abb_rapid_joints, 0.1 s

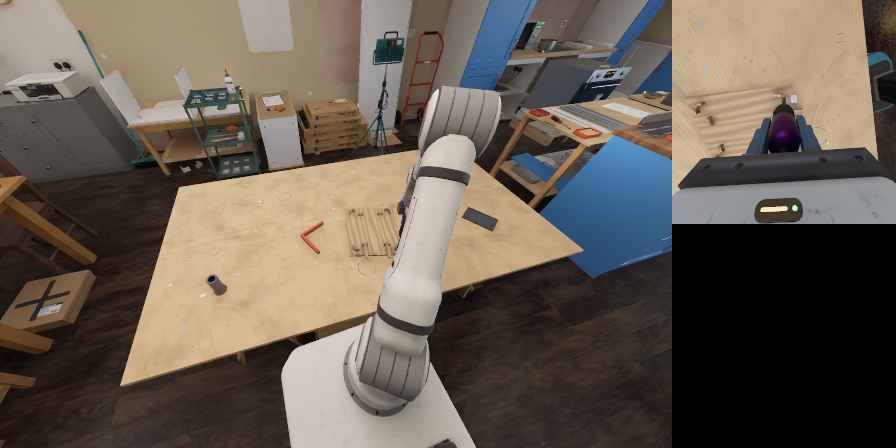R joints 37 35 109 -2 36 -107, 464 -316 170, 0 -3 -100, -95 32 -1, 35. Torso joints 554. Base. Head -19 48. Camera -2 125 824, 64 -21 -74, -32 -95 0
MoveAbsJ [37.5,35.1,108.7,-2.3,35.6,-106.9], vmax, fine, tool0;
g_MoveTo 35.0;
Set_torso [554.1];
Set_base [0.0,0.0,0.0];
Set_head [-18.5,47.9];

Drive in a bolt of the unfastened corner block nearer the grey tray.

MoveAbsJ [36.7,35.6,108.1,-4.4,36.5,-104.5], vmax, fine, tool0;
g_MoveTo 0.3;
Set_head [-18.4,47.9];
